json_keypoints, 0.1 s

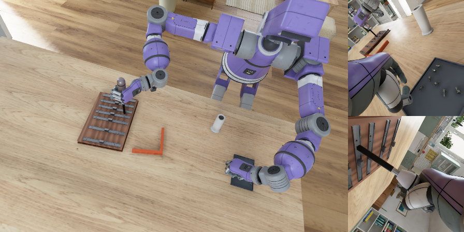R 457 -595 168, 2 -99 -11, 99 4 -10, 0, tips 36 63 102, 20 36 70, 6 35 69, -9 32 64. L 580 4 23, -2 -5 -100, 43 90 -5, 1, tips 17 -35 107, 18 -59 108, 6 -43 74, -10 -40 66. Base. Camera 1021 -255 902, -59 -5 -81, -26 96 13
{"right": {"points": [453.8, -475.7, 181.2, 446.7, -595.2, 168.5, 466.6, -594.5, 166.6], "thumb": [35.7, 63.5, 102.5], "index": [19.9, 36.3, 69.5], "middle": [5.8, 35.4, 68.9], "ring": [-9.0, 32.0, 64.4]}, "left": {"points": [582.9, 9.8, 142.7, 584.6, 13.1, 22.3, 575.7, -5.4, 23.4], "thumb": [17.4, -35.3, 106.6], "index": [18.4, -58.7, 108.1], "middle": [5.8, -43.1, 73.8], "ring": [-10.3, -40.0, 66.3]}, "base": [0.0, 0.0, 0.000]}

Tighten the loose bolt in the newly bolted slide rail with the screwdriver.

{"right": {"points": [450.6, -475.5, 181.3, 443.6, -594.9, 167.9, 463.4, -594.2, 166.0], "thumb": [34.8, 65.5, 101.3], "index": [21.3, 46.3, 57.0], "middle": [6.3, 43.4, 58.9], "ring": [-9.3, 41.8, 54.0]}, "left": {"points": [583.0, 10.0, 143.0, 584.7, 13.4, 22.6, 575.7, -5.4, 23.8], "thumb": [17.6, -35.8, 107.0], "index": [18.3, -58.8, 108.1], "middle": [5.7, -43.2, 73.9], "ring": [-10.3, -40.0, 66.4]}, "base": [-0.1, -0.1, 0.000]}
